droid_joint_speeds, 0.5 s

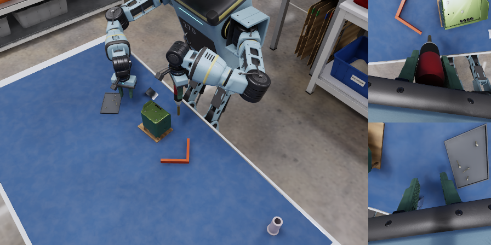R joints 93 17 -86 83 -106 87 25, 511 -53 111, 0 -1 -100, 66 -75 1, 37. L joints 113 55 -77 117 -81 103 43, 422 256 322, 0 0 -100, -34 -94 0, 37. Torso joints 459. Base. Camera 1017 1021 1329, -40 -48 -78, -78 63 1

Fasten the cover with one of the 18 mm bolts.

[-0.12, 0.15, 0.03, 0.00, -0.09, -0.08, 0.53, 0.80, 0.00, 0.00, 0.00, 0.00, 0.00, 0.00, 0.00, 0.75, 0.000, 0.000, 0.000, 0.000]
